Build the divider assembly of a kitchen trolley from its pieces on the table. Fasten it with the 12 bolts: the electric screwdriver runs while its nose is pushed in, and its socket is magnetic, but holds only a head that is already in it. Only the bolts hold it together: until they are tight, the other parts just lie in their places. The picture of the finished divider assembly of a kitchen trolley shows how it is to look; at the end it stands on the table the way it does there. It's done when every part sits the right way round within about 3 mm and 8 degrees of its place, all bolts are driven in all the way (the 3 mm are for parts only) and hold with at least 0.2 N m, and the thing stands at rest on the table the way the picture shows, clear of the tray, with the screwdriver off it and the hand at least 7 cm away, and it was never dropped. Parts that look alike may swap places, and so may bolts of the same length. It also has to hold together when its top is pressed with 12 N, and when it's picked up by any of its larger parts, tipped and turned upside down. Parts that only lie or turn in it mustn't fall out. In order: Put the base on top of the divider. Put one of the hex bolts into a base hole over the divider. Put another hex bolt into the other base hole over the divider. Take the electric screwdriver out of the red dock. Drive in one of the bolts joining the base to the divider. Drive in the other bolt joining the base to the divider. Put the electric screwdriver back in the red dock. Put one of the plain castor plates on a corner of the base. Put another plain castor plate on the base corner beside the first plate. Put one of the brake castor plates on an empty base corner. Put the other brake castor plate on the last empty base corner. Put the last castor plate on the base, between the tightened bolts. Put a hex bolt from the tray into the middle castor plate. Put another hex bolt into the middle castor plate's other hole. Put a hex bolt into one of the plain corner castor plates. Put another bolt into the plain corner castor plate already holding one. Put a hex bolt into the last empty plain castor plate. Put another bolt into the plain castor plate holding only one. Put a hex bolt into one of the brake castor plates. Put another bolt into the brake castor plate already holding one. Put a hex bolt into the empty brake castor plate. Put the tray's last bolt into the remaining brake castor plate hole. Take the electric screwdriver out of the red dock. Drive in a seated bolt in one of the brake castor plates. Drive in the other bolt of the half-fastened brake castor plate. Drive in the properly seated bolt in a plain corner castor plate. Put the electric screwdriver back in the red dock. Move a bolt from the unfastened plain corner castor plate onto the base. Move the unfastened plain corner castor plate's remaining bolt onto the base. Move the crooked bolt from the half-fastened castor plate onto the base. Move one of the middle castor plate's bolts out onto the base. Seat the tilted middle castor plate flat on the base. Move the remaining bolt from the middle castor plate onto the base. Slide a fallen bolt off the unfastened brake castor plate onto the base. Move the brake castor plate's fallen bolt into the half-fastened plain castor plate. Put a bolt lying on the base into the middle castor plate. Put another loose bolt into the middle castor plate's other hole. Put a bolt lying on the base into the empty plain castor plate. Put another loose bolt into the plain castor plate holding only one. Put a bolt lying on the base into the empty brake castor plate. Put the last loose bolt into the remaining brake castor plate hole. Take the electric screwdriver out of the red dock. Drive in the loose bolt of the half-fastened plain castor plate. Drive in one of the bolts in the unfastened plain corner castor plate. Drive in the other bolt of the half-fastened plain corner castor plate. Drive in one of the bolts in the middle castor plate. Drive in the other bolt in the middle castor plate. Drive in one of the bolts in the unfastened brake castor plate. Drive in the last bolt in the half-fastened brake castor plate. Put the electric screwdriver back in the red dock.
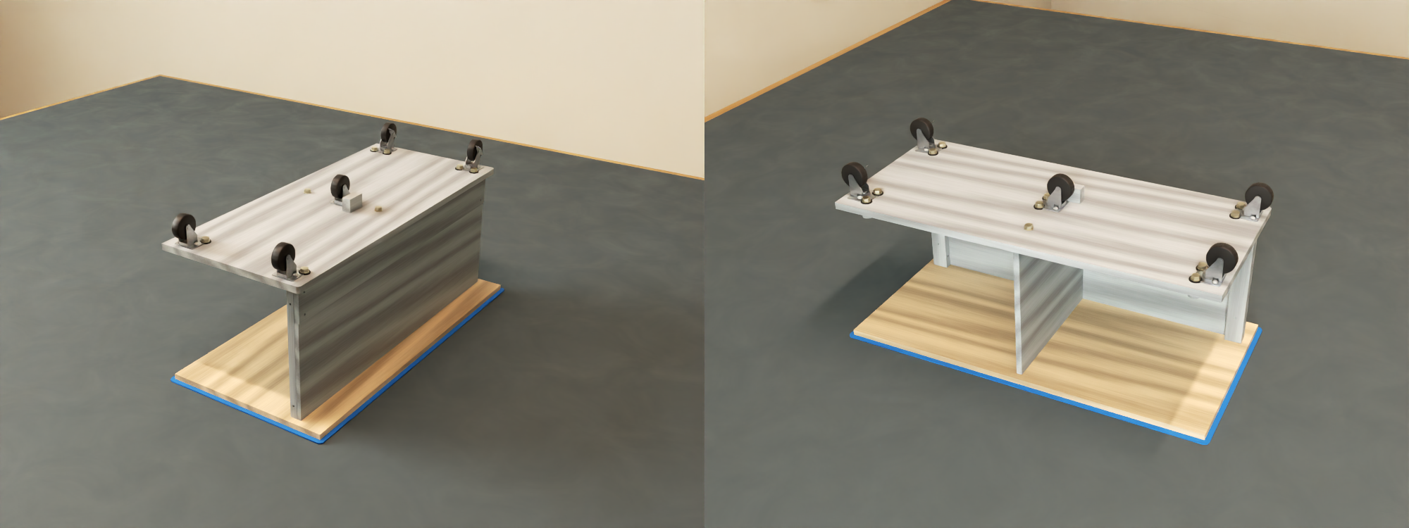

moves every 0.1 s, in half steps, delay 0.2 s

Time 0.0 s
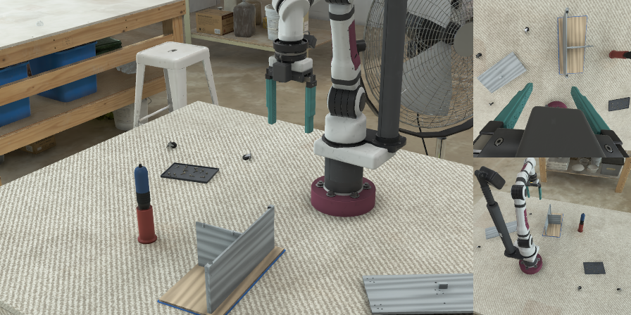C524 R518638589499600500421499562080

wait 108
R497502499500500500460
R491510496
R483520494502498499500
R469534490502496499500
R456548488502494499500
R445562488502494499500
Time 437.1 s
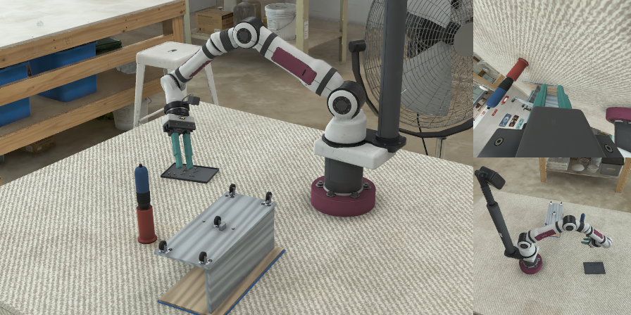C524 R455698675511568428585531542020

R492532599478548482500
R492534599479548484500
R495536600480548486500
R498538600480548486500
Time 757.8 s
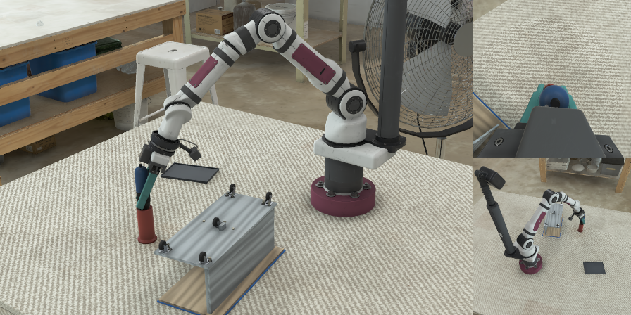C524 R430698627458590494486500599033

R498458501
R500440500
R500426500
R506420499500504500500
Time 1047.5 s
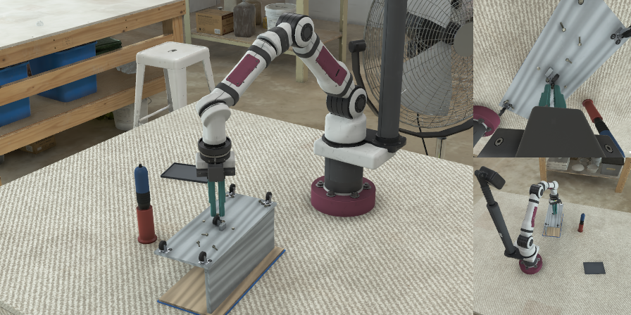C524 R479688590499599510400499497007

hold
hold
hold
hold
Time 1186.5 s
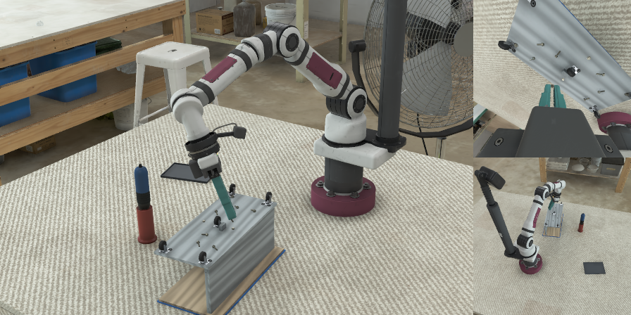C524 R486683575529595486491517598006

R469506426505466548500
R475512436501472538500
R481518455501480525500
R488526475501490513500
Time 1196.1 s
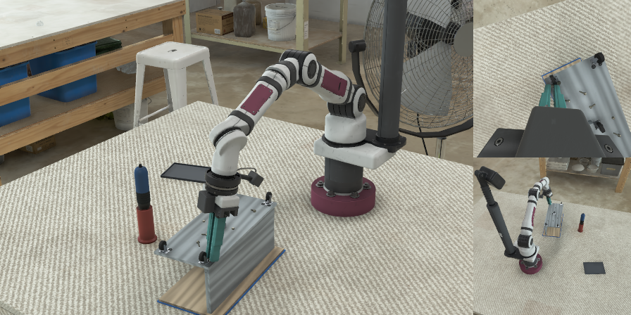C524 R476692551483598492450499587006

hold
hold
hold
hold
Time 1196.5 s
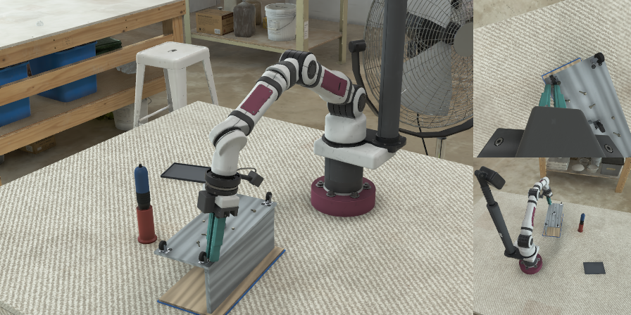C524 R476692551483598492450499587006

hold
hold
R500504500
hold
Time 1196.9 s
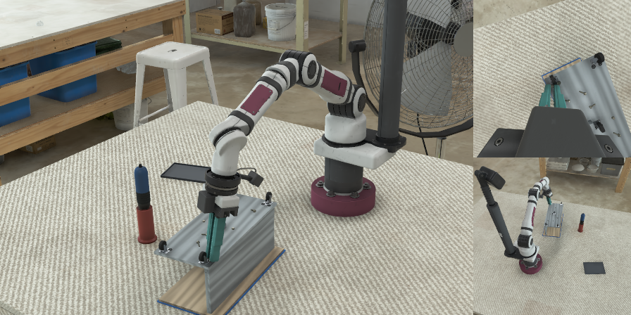C524 R476692551483598492450499587006

R500504500499502498500
R501502502499506498500
R499502503500512500500
R498502501500516500500
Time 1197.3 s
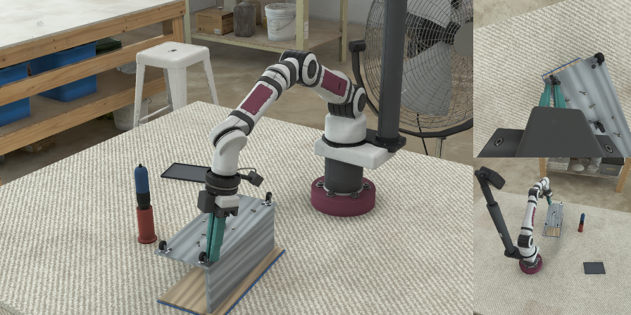C524 R476692551484598492451499587006

R498502501500518500500
R498502501500520500500
R498502501500520500500
R498502501500518500500
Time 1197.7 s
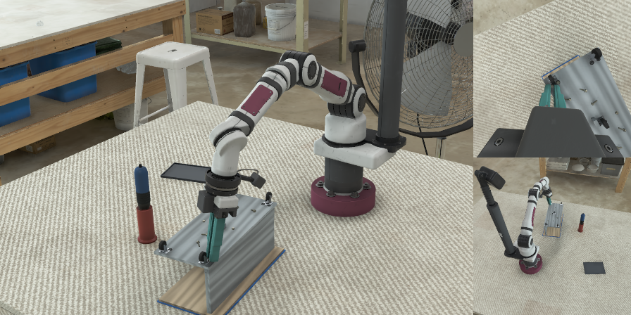C524 R476692551483598493460500592006

R498502501501514502500
hold
R498502501
hold
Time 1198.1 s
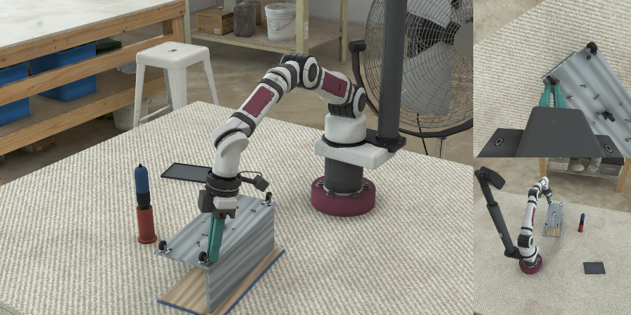C524 R476692551482598495472500596006

hold
hold
hold
hold
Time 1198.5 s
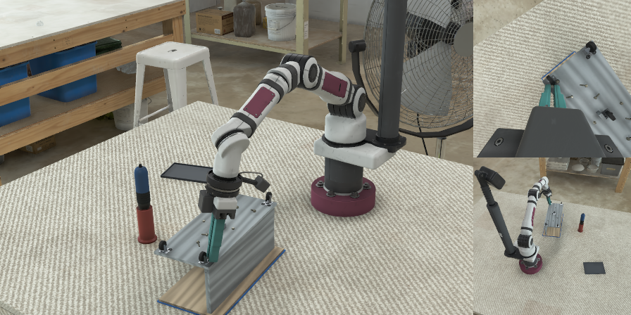C524 R476692551482598495473499596006

R498502501500492500500
R500502500500478500500
R500502500500466500500
R500502500500460500500
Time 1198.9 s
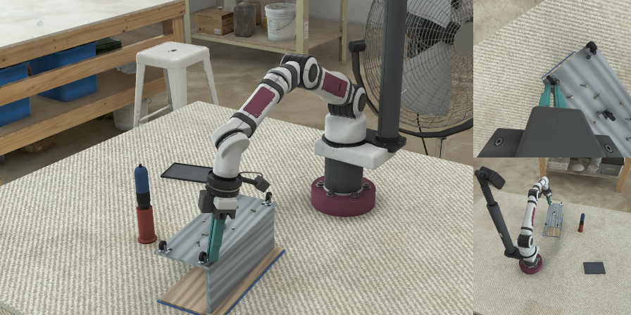C524 R476692551482598495471499596006

R500500500500466500500
R500498500500480500500
R500496500500490500500
hold
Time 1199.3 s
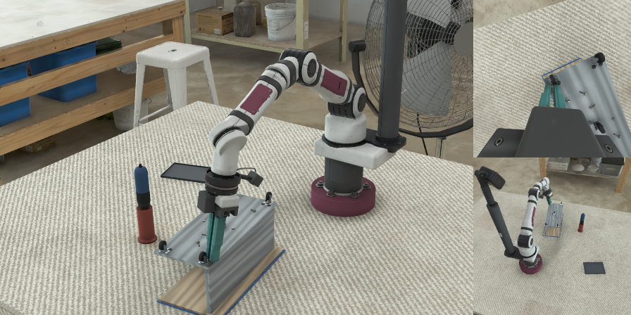C524 R476692551484598491448499585006

R499496503
hold
R499500503
hold
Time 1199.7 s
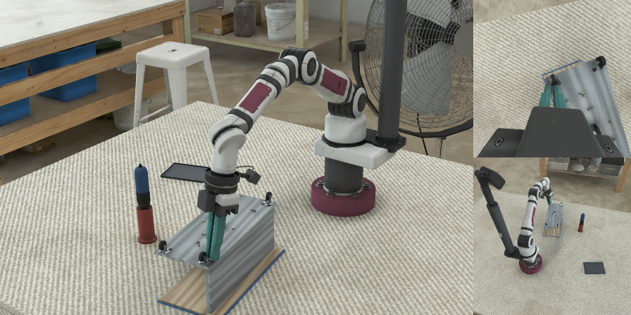C524 R476691552484598490444499583006

R498502501
hold
R498502501
R499504503
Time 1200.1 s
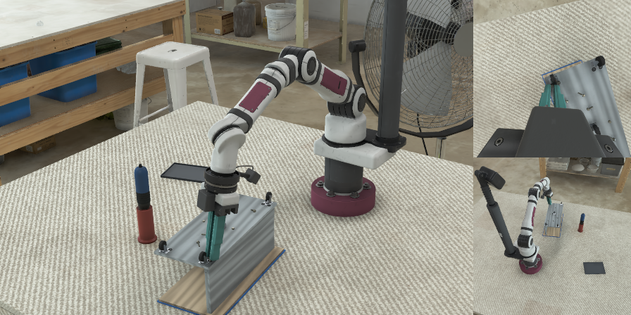C524 R476691552484598490444500583006

hold
hold
hold
hold
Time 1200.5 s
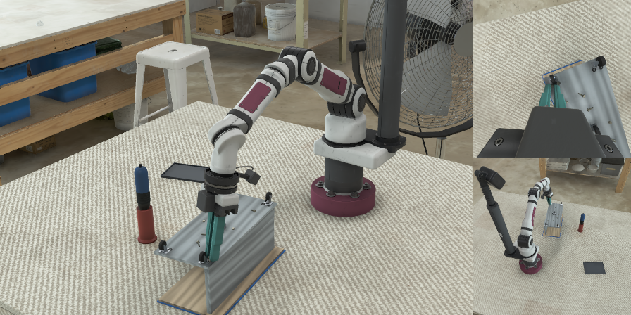C524 R475692552484598489444500583006

hold
hold
hold
hold
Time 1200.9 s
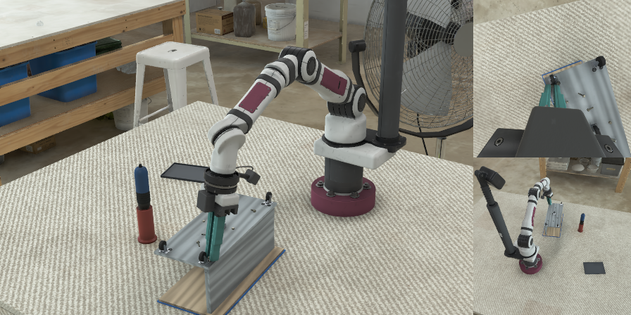C524 R475692552484598489444500583006

hold
R500504500
hold
R500504500502502499500
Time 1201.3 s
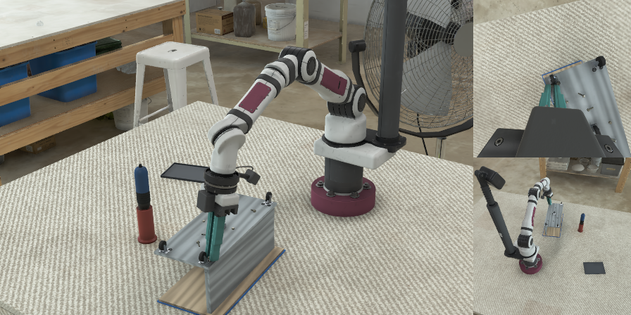C524 R475692552484598489444500583006

R499504498502506499500
R499504498500514500500
R501504497500526500500
R501504497500532500500
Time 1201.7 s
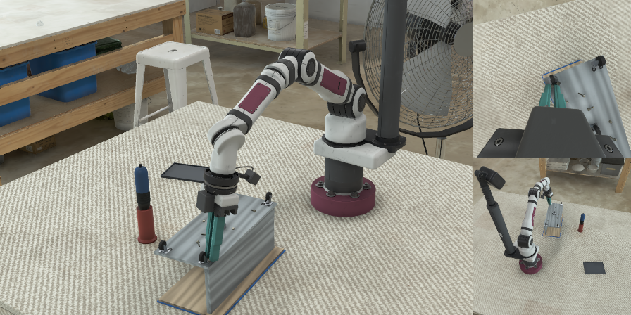C524 R475692551484598490446500584006

R501504497500528500500
R499504498500522500500
R499504498500518500500
R500504500500514500500
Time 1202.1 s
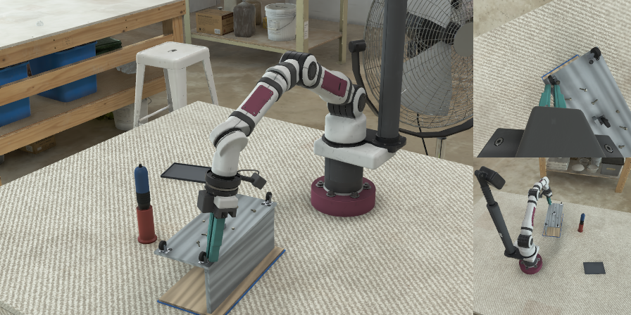C524 R476692551483598494463499593006

R500504500500508500500
hold
hold
hold
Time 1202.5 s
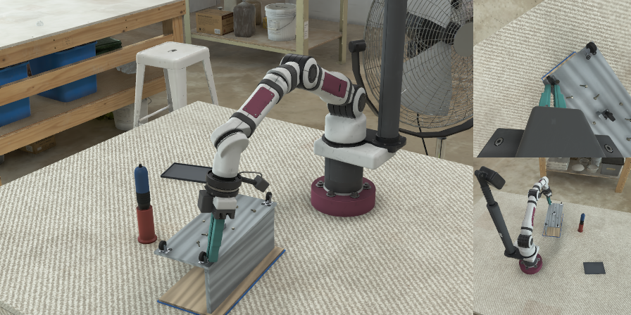C524 R476692551482598495472499596006

hold
hold
hold
hold
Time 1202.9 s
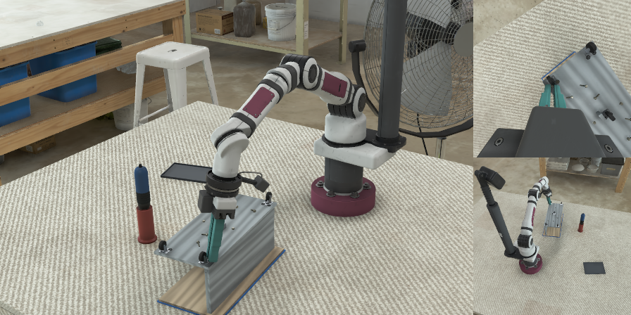C524 R476692551482598495472499596006

R500504500500488500500
R500504500500474500500
R501504502500468500500
R501504502500470500500
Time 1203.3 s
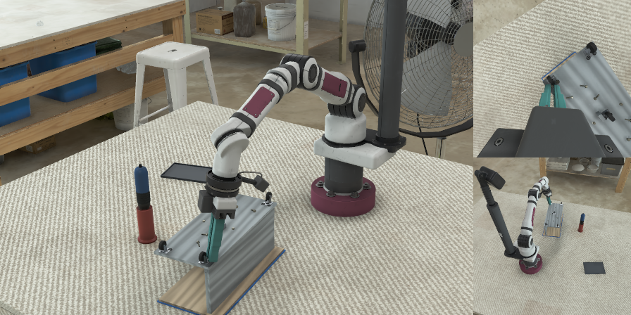C524 R476692551482598495470499595006

R501504502502482499500
R500502500502498499500
R500502500500510500500
R501502502500514500500
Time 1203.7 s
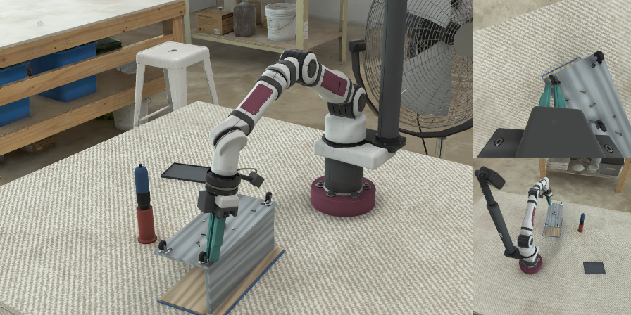C524 R476692551483598492452499588006

R501502502500518500500
R501502502500520500500
R501502502500520500500
R501502502502518499500
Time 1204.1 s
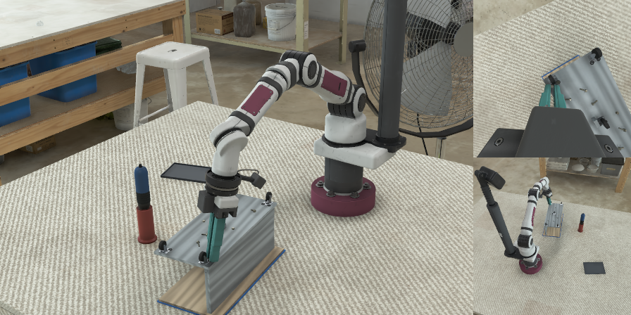C524 R476692551483598493460500592006

R501502502502514499500
hold
hold
hold
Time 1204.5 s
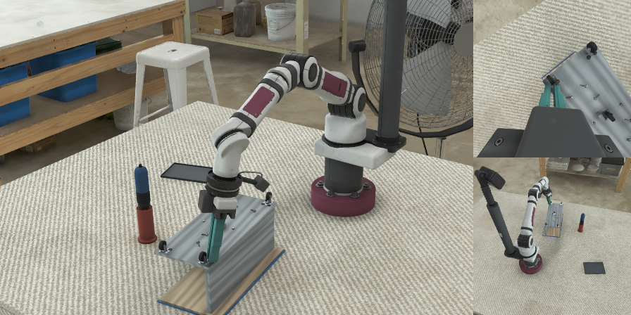C524 R476692551482598495472500596006

hold
hold
hold
hold
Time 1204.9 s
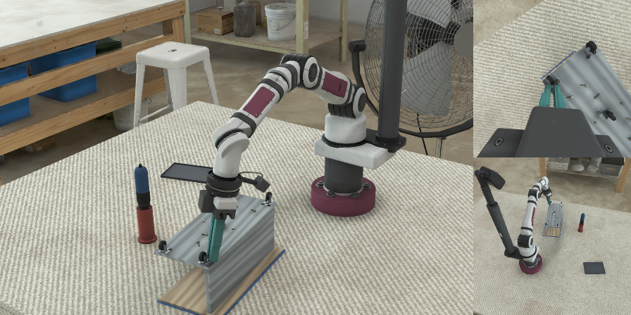C524 R476692551482598495473500596006

hold
hold
hold
hold
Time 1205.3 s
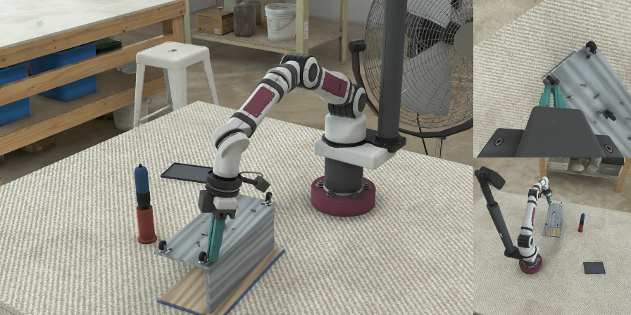C524 R476692551482598495473500596006

hold
hold
hold
hold
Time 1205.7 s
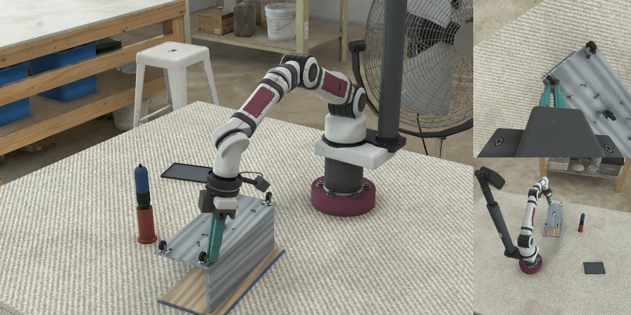C524 R476692551482598495473500596006

hold
hold
hold
hold
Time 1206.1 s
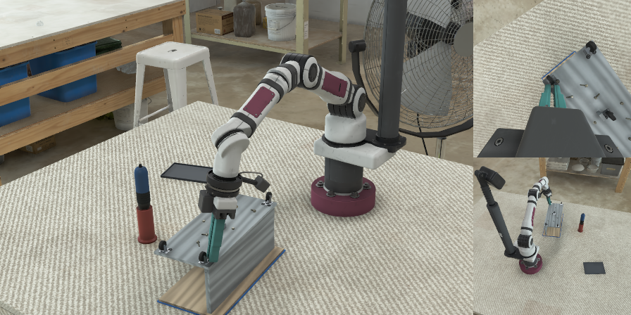C524 R476692551482598495473500596006

hold
hold
hold
hold
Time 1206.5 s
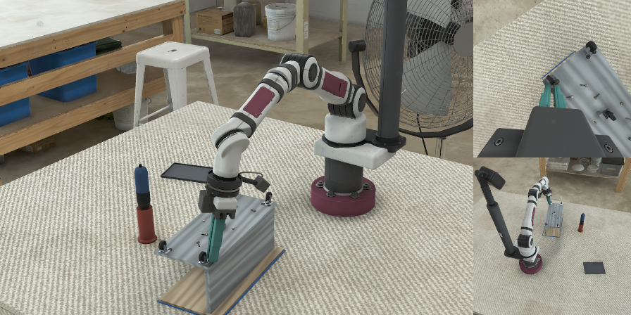C524 R476692551482598495473500596006

hold
hold
hold
hold
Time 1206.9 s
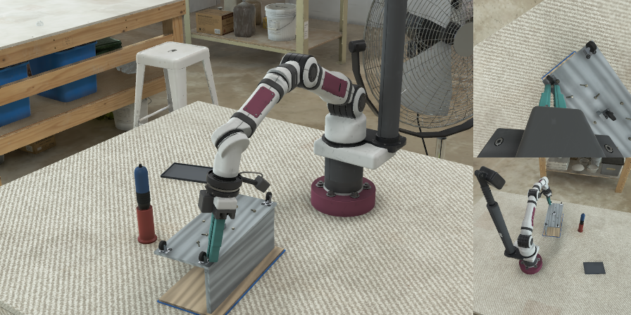C524 R476692551482598495473500596006

hold
hold
hold
hold
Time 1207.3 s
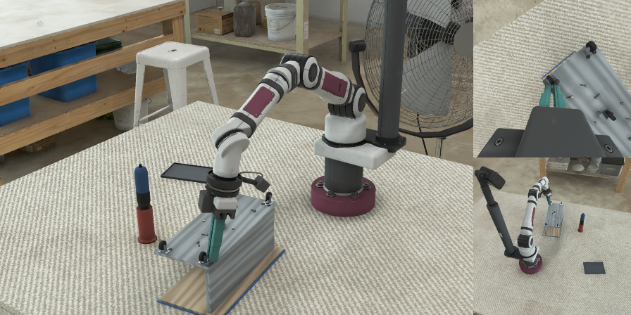C524 R476692551482598495473500596006

hold
hold
hold
hold
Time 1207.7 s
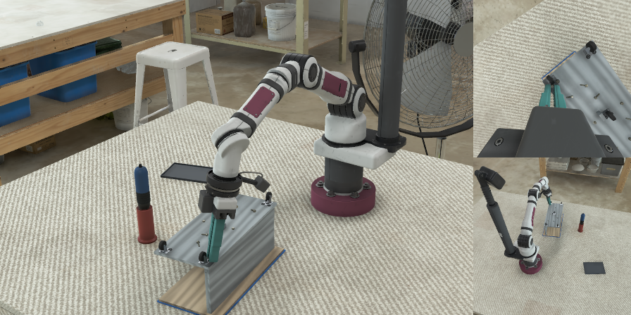C524 R476692551482598495473500596006

hold
hold
hold
hold
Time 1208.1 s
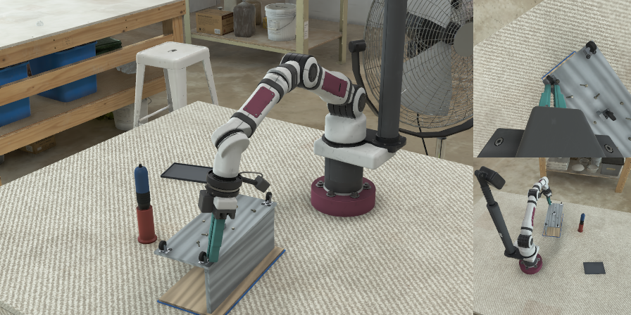C524 R476692551482598495473500596006

R501502502500500500504
hold
hold
R500498500502500499500
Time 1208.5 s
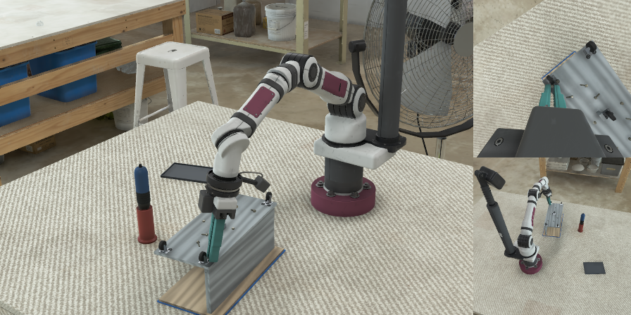C524 R476692551482598495473500596006

R502490499
R505480501
R505472501499502498510
R508468502500508496500
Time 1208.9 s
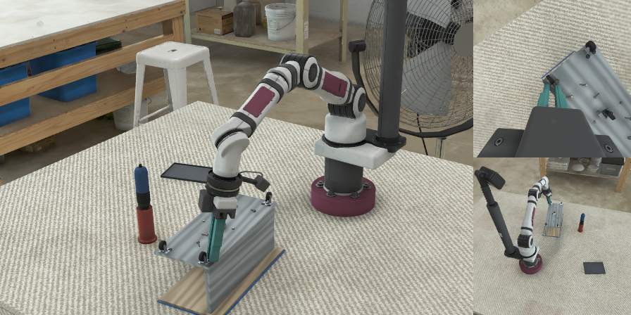C524 R476691552482598496473499596010

R509470504497518490500
R512478505494530482500
R514486504495540475500
R518494503494546469500
